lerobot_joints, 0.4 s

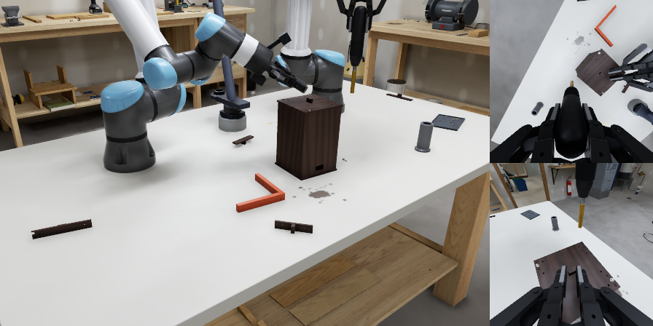R joints 16 -11 148 187 58 -24, 379 -56 245, 48 69 -54, 82 -57 0, 14. L joints 28 7 74 82 90 -28, 480 48 407, 1 0 -100, -83 -56 -1, 33. Camera 1212 -871 544, -72 55 -42, 61 79 0
{"right_j1.pos": 16.0, "right_j2.pos": -11.5, "right_j3.pos": 147.9, "right_j4.pos": 187.2, "right_j5.pos": 57.9, "right_j6.pos": -23.7, "right_grip.pos": 16, "left_j1.pos": 27.8, "left_j2.pos": 7.1, "left_j3.pos": 74.0, "left_j4.pos": 82.1, "left_j5.pos": 90.1, "left_j6.pos": -28.5, "left_grip.pos": 38}

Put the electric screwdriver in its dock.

{"right_j1.pos": 17.4, "right_j2.pos": -30.4, "right_j3.pos": 145.0, "right_j4.pos": 148.6, "right_j5.pos": 59.6, "right_j6.pos": -42.7, "right_grip.pos": 52, "left_j1.pos": 18.2, "left_j2.pos": 0.4, "left_j3.pos": 84.5, "left_j4.pos": 86.2, "left_j5.pos": 90.6, "left_j6.pos": -28.7, "left_grip.pos": 28}
